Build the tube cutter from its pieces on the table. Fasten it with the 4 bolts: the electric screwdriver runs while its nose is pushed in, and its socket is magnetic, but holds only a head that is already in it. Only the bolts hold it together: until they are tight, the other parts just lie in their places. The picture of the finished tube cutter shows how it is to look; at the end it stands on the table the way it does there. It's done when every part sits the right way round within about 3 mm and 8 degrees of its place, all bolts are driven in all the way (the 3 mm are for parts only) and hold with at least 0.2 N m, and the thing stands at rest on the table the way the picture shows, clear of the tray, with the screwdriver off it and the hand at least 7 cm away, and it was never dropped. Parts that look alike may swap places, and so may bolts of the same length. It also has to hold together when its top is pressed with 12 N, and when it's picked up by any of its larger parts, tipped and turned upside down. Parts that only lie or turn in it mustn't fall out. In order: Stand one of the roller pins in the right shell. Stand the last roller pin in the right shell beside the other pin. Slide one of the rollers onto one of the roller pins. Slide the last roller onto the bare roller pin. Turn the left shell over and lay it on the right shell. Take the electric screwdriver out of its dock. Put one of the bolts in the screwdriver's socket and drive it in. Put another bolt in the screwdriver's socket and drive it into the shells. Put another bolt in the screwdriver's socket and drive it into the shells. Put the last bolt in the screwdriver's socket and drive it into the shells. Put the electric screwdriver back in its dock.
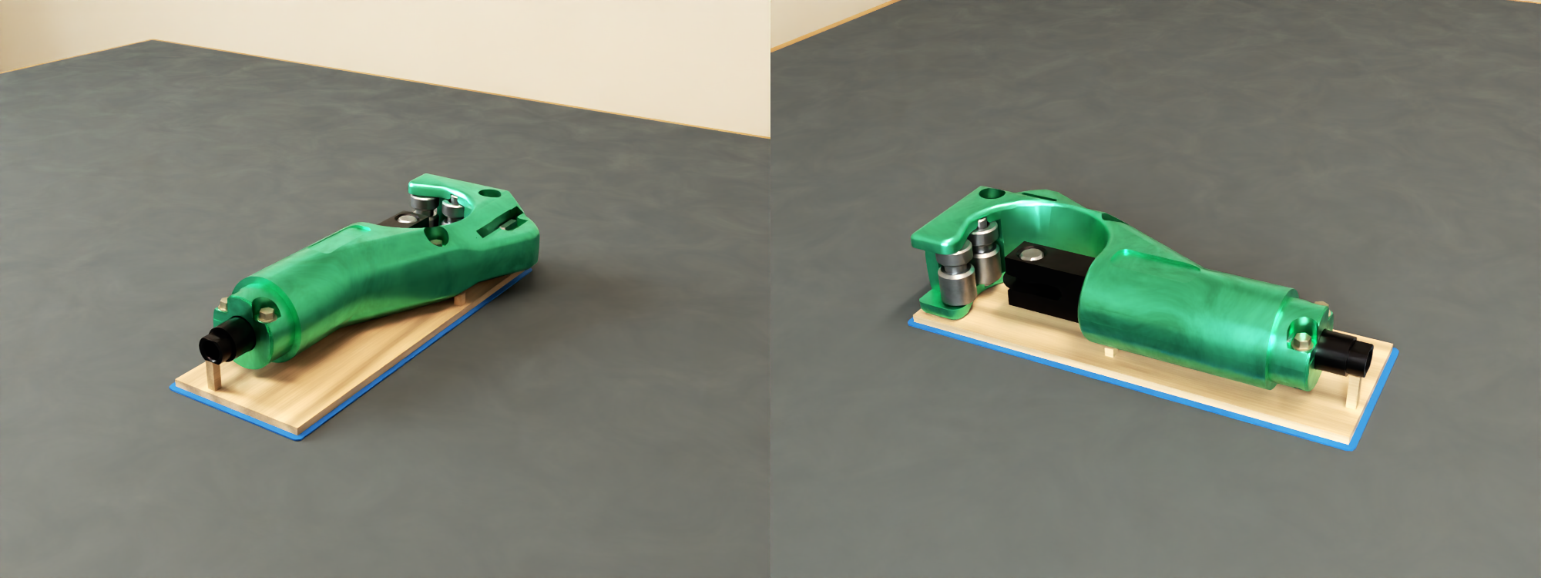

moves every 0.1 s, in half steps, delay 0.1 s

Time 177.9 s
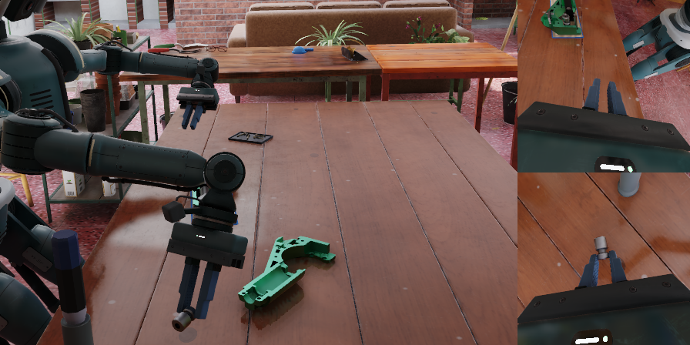C521 R468644465475587458415501552021e407584493 L446638698475557421404500530015e385596742

R485498614515510492500e483490489
R483498613515510492500
R485492614516512490500
R483492613516512490500
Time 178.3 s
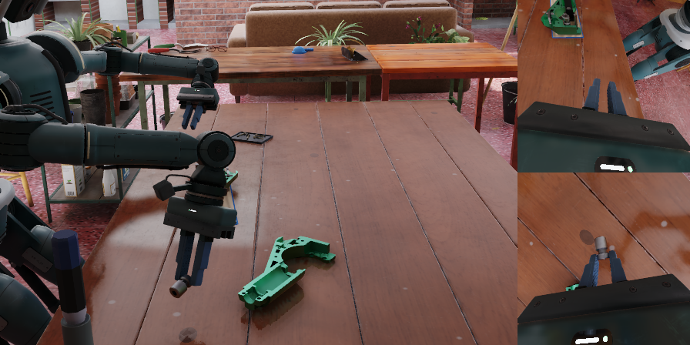C521 R464643488478593469419501558021e403582490 L446638698476557421404500529015e384596742

R486494612515510492500
R488494613513510491500
R488498613514510489500
R486498612514510489500e510496507
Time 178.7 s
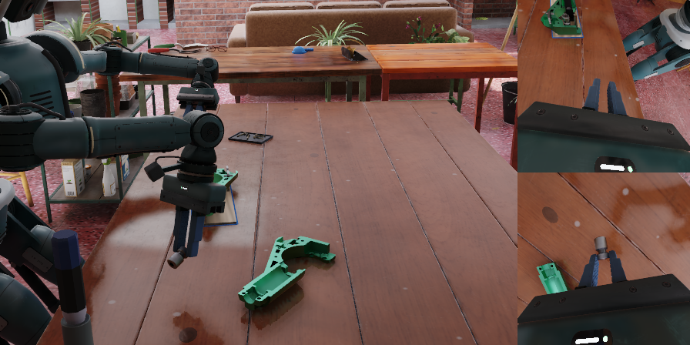C521 R461642511484596479423501564021e402582490 L446638698476557421404500530015e384596742

R485498614517510488500
R489494615519508485500
R489494615521506481500
R490494614523504480500
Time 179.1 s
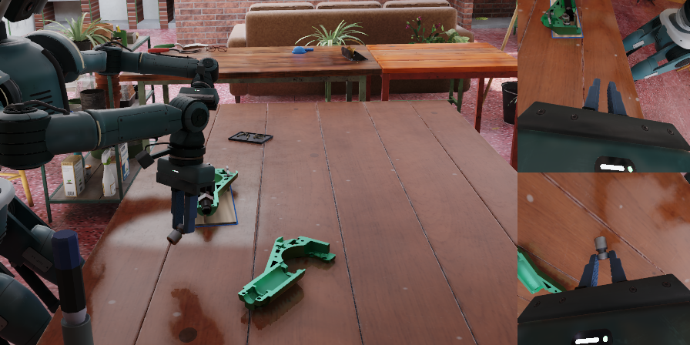C521 R458641535492599492427500569021e404581491 L446638698475557421404500530015e384596742

R490492614525504477500e508500506
R491490614529504474500
R490488616530502472500
R489492615530502472500
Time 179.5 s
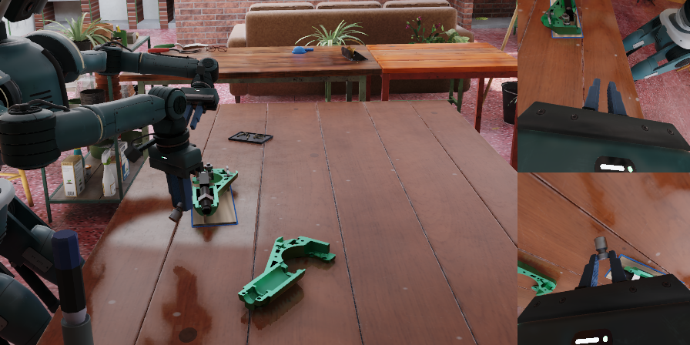C521 R456639558509599510429500571021e406582493 L446638698475557421404500530015e385596742

R490492612528502472500
R491490610528502472500e523508521
R491490610530502472500 Le500500500
R490492612529502474500
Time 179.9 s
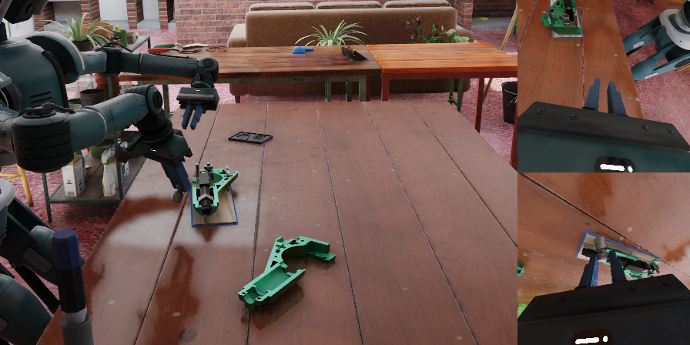C521 R454638582529591528430500572021e410584496 L446638698476557421404500529015e384597742

R490492614527502473500
R489492615528502472500
R487486614528502472500
R487482610526502471500
